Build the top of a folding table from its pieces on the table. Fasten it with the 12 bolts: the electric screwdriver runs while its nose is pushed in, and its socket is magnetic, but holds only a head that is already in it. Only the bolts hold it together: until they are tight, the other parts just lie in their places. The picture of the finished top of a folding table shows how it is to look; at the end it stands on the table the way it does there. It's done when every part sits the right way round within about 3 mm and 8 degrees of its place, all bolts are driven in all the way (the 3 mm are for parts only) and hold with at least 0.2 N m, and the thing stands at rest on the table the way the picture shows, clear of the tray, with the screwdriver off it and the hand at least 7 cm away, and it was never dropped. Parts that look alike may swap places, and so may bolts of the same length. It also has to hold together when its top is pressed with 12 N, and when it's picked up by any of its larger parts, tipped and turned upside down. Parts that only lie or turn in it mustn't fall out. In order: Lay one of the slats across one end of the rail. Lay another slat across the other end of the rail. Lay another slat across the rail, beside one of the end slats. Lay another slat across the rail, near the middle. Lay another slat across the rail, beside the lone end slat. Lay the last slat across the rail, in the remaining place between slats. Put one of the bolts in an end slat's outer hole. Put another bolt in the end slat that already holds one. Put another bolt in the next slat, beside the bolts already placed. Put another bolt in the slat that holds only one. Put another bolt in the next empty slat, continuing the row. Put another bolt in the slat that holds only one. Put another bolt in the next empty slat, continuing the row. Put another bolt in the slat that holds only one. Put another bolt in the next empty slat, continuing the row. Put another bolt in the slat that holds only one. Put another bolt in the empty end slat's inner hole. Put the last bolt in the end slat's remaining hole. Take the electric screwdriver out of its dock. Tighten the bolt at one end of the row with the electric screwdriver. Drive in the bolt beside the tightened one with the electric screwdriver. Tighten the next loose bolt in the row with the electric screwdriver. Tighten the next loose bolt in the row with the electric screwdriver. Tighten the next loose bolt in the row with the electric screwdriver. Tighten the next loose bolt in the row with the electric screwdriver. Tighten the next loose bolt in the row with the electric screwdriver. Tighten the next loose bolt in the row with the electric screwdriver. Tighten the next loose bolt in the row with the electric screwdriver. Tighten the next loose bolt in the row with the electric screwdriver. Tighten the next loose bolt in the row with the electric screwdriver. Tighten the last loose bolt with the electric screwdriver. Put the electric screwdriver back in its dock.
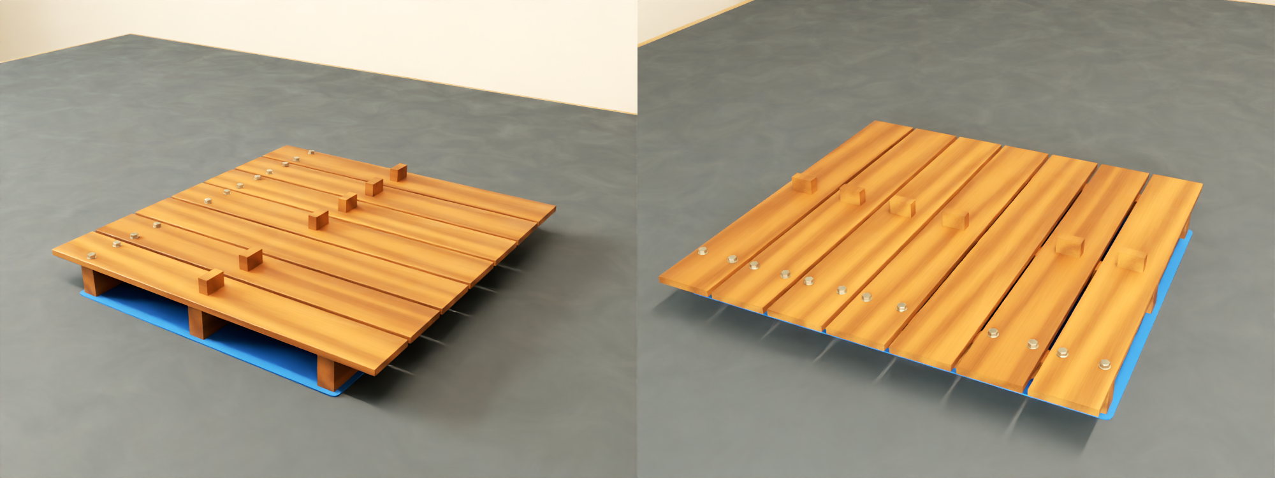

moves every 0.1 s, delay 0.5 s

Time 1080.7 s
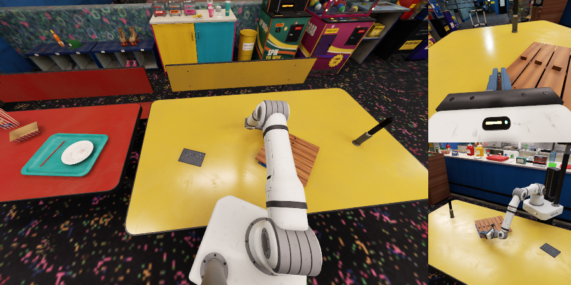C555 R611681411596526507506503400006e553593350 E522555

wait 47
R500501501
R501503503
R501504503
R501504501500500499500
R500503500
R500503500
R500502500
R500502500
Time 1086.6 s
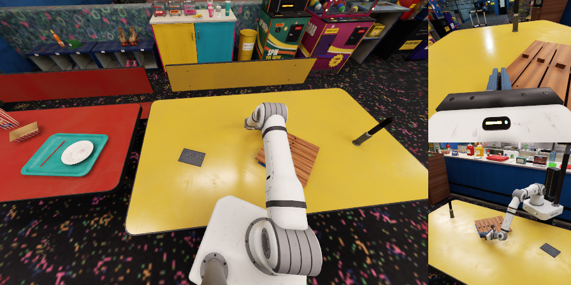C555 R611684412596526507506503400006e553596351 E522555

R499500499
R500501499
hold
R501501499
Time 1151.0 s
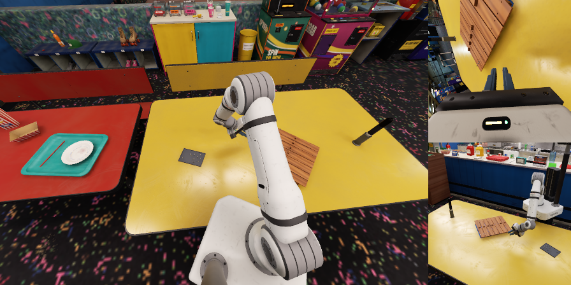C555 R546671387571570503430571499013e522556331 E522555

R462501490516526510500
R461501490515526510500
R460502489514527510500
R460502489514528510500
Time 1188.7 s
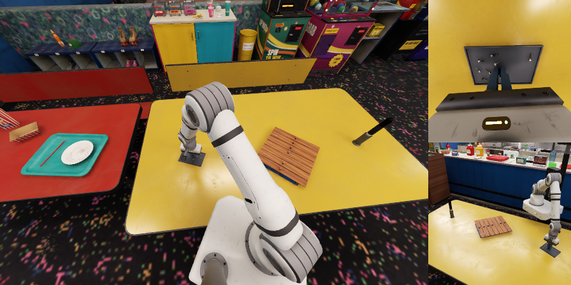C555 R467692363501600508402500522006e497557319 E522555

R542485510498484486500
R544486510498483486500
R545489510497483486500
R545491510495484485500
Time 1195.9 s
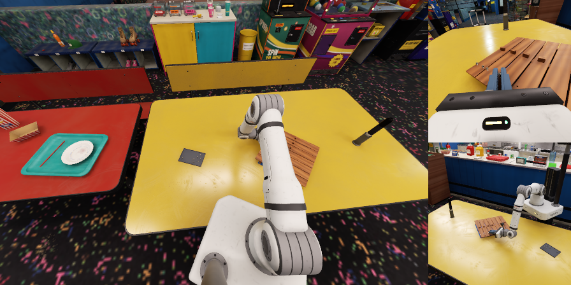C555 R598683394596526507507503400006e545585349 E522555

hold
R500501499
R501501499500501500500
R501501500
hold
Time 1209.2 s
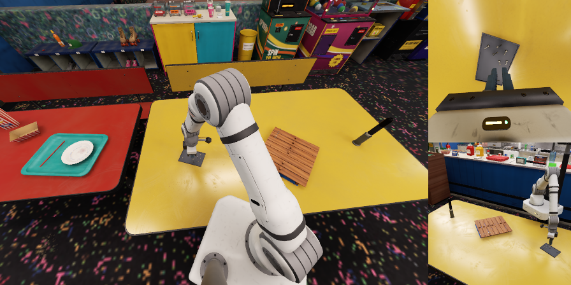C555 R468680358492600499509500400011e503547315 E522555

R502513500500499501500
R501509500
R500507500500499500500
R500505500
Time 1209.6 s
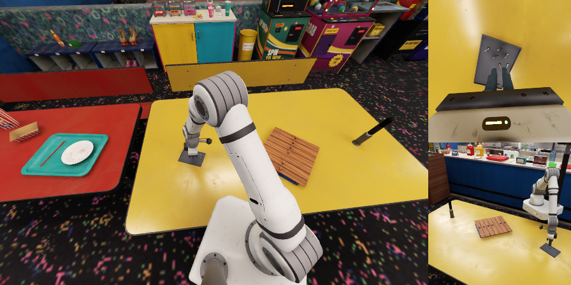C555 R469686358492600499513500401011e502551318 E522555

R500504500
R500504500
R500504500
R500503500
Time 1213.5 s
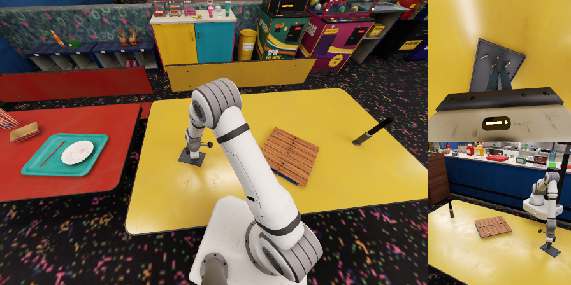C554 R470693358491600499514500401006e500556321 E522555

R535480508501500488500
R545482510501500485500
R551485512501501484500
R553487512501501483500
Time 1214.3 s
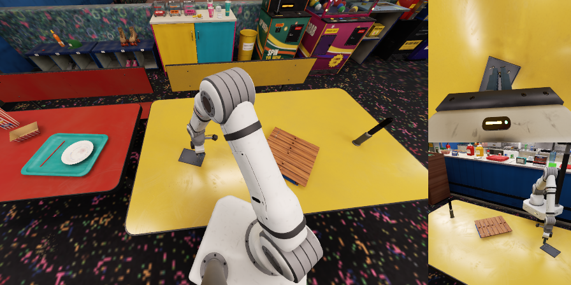C555 R486681362509600500513499401006e508547318 E522555

R556492513502501482500
R555493512502501482500
R554494511502500482500
R554495512501500482500
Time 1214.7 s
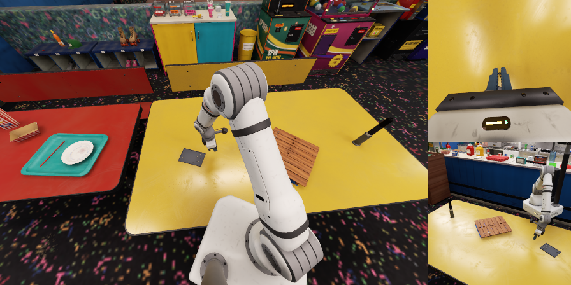C555 R507676366532595502511498401006e513546319 E522555

R555496513501501482500
R556497514502501482500
R556497513502500482500
R555498512502500482500
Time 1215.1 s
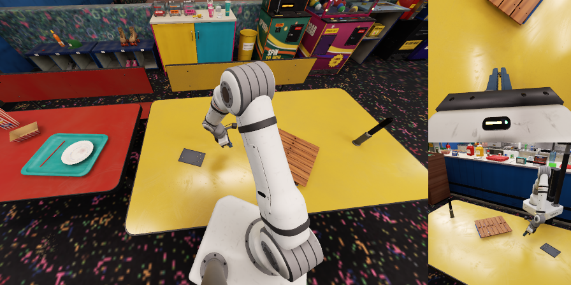C555 R529673372554584503509498400006e518548324 E522555

R555500512502500482500
R555502513502500482500
R554504512502500483500
R552506511502500483500
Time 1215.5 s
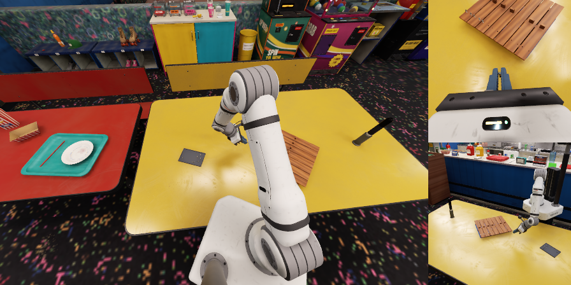C555 R551672377573568504508498400006e524554330 E522555

R549510512502500484500
R541513511502500486500
R528515508501500491500
R515514504500500495500
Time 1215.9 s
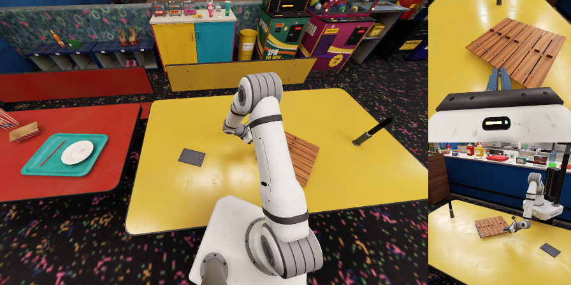C555 R573672382588548505507498400006e533564339 E522555

R507512501
R503509500500499499500
R500505500
R499502500
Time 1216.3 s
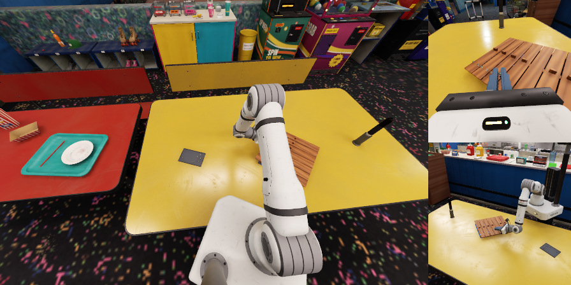C555 R592677387595529506506500400006e541577345 E522555

hold
hold
hold
hold
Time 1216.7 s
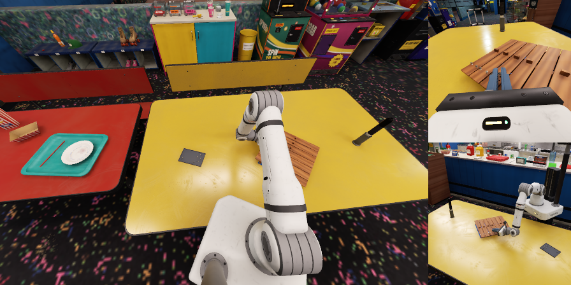C555 R595681388596526506507499400006e542581347 E522555

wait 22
R500501501501501500500
R500503502502501500500
R500504501
R500503500
R500503500
hold
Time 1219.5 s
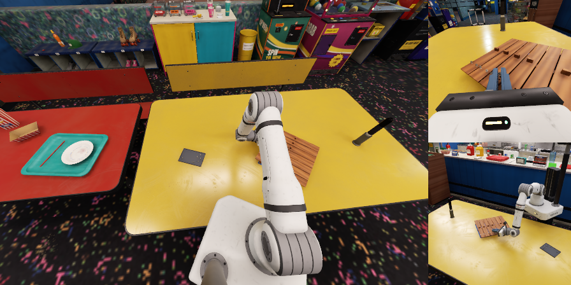C555 R594681388596526506507499400006e542582347 E522555

R500502501
hold
R499501500
R499501500
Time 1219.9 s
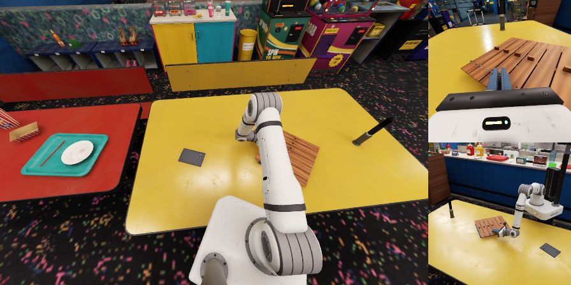C555 R594683388596526506506501400006e542583348 E522555

hold
R499500499
hold
R500500498
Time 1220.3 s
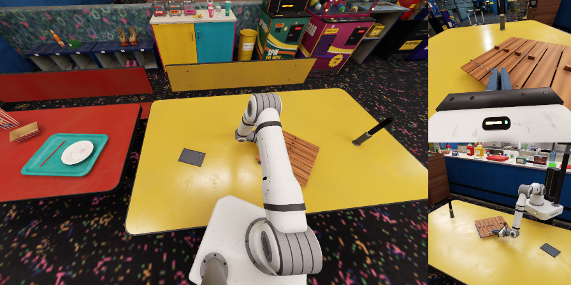C554 R594683389596526506506501400006e542584348 E522555

hold
R501501499
hold
R501500500
R501500500
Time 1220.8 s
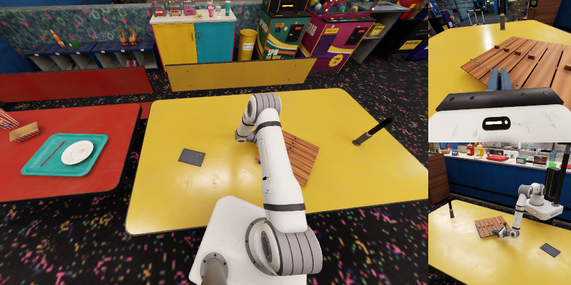C555 R594684388596526506506501400006e542584348 E522555

R500500501
R500501500
R499501500
R499502499
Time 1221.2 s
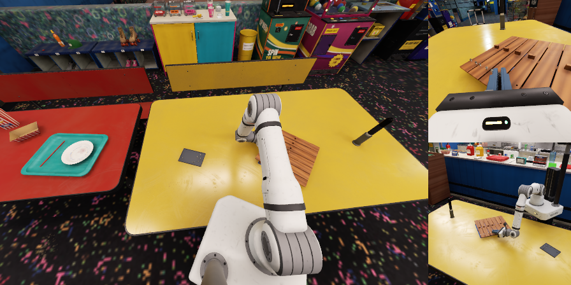C555 R595684388596526506506501400006e542584348 E522555

hold
R500502500
hold
R500502500
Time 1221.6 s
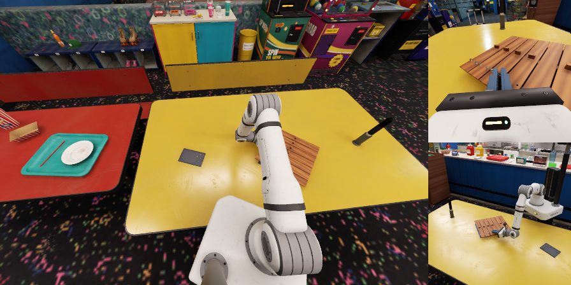C555 R595685388596526506506501400006e542584348 E522555

hold
hold
hold
hold
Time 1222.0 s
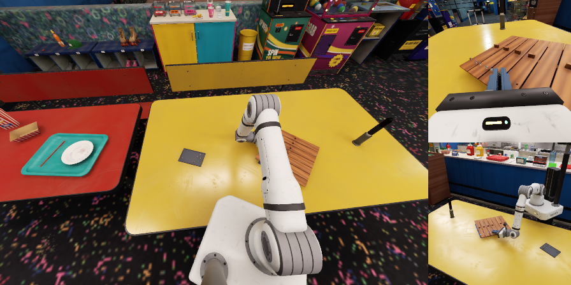C554 R594685388596526506506501400006e542585349 E522555

hold
hold
hold
hold
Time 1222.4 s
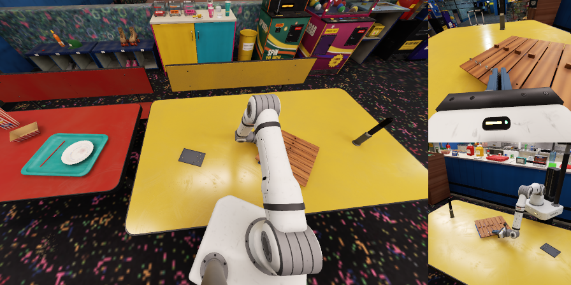C554 R594685388597525506506501400006e542585349 E522555

hold
hold
hold
hold
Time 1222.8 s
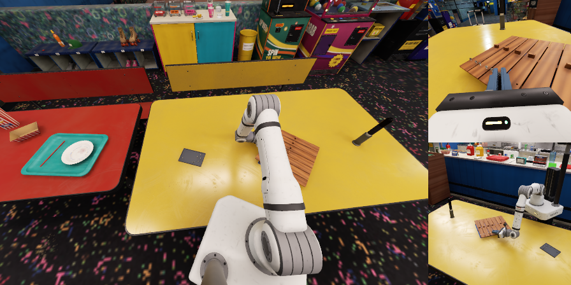C554 R594685388597525506506501400006e542585349 E522555

hold
hold
hold
hold
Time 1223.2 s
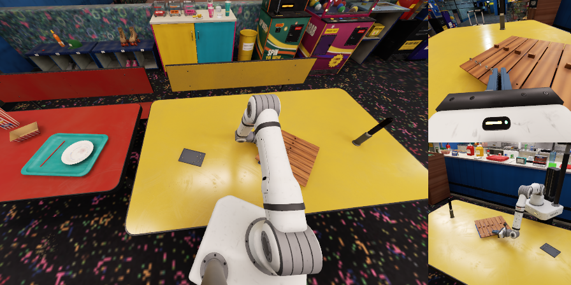C554 R594685388597525506506501400006e542585349 E522555

hold
hold
hold
hold
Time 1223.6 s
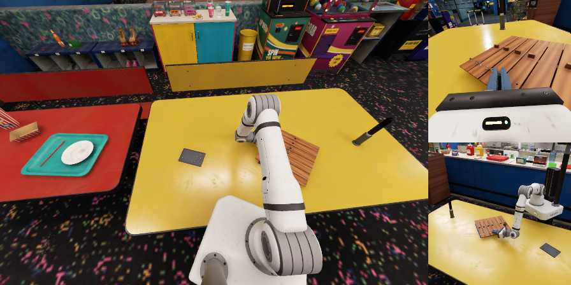C554 R594685388597525506506501400006e542585349 E522555

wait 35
R500502500500500501515
R500502500500500501504
hold
R500501500
R500500500
R500496500
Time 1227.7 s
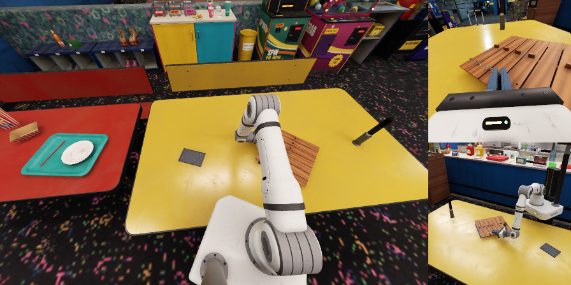C554 R594685388597526506506501400008e542585349 E522555

R499491500499500500503
R494486498497499501500
R487484497495498503500
R478484495491497506500
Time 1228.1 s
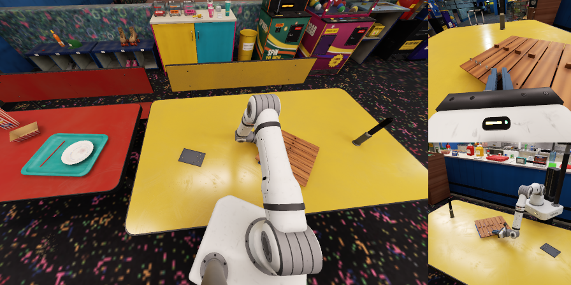C555 R594685388596526506506501400010e542585348 E522555

R468487493486496509500
R461489492483495511500
R457490490482494512500
R457491490482493512500
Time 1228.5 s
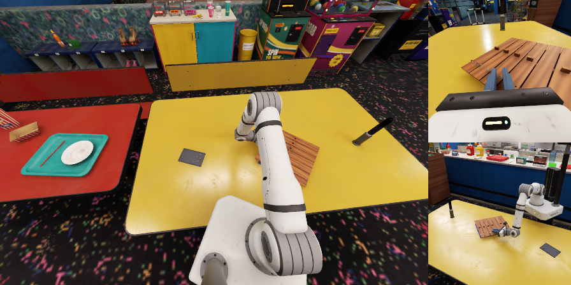C555 R592680388596528506507498400013e540579346 E522555

R458492491482492512500
R458494492483491512500
R457495491483490512500
R457496490483490513500
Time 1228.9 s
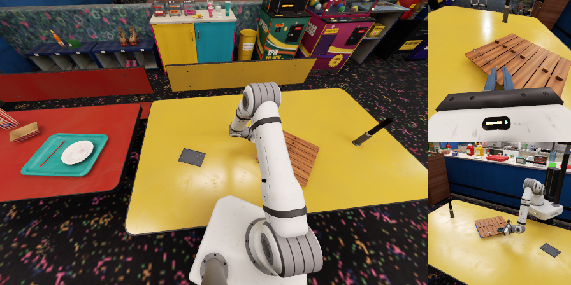C555 R577675385590543505516477404013e533567341 E522555

R457497490484489513500
R458498490484489513500
R457499490485488513500
R457500490486487513500
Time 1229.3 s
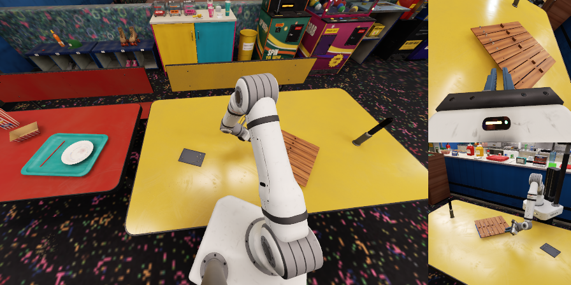C555 R559672381581558504534459415013e525558334 E522555

R457500489487486513500
R457500489487486513500
R458501490488486513500
R458502490488486513500
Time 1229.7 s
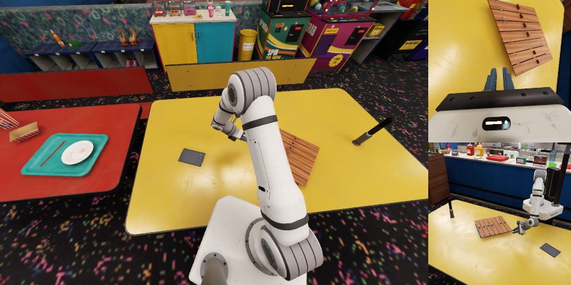C555 R542670377569573502555450433013e520552328 E522555

R457501489489485514500
R456502489490484514500
R456503490490483514500
R456505491491483514500
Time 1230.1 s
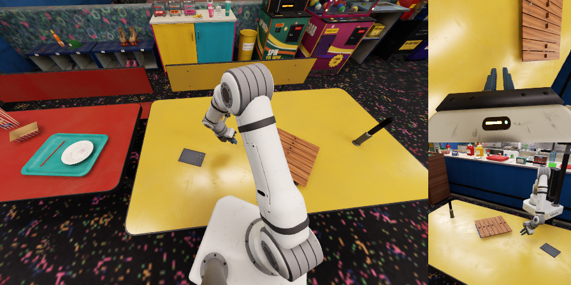C555 R524670373554584500575451456013e516548323 E522555

R457505491492484514500
R457506490493484514500
R456508491494483515500
R457510491495483515500
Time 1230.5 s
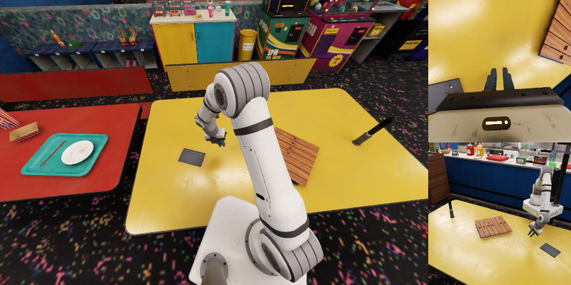C554 R507671369538593498591463482013e512546319 E522555

R461510492496484514500
R468512493497486511500
R476514495498490509500
R485512497499494506500
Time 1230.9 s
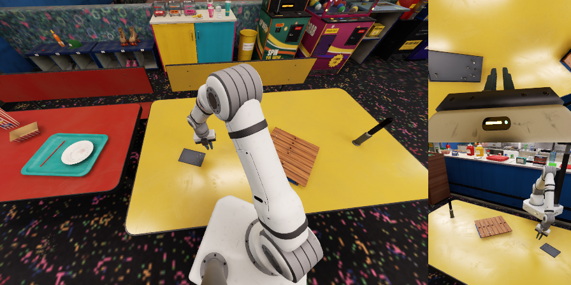C555 R489674365520598495598481508013e508547317 E522555

R493507498
R498503499500499501500
hold
hold
